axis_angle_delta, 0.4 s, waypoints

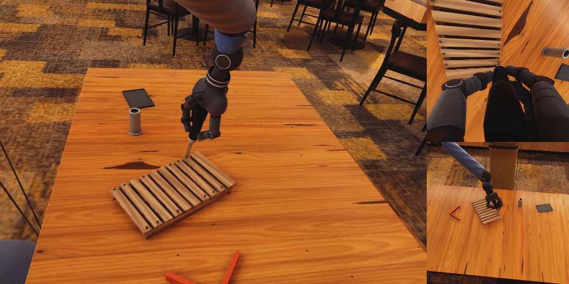R 746 -14 157, -16 22 -96, -46 85 27, 16, tips 0 -19 174, 15 23 178, -15 17 176. Base. Camera 592 -812 708, 20 79 -58, 98 -18 10

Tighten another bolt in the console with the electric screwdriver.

position: -1.2 1.9 0.3; rotation: -0.88 -0.48 0.08 10.2; gripper: 0.1; thumb: 0.0 1.8 -0.7; index: 0.0 -1.8 -0.7; middle: 0.0 -1.0 -0.3
base: 0.0 0.0 0.0
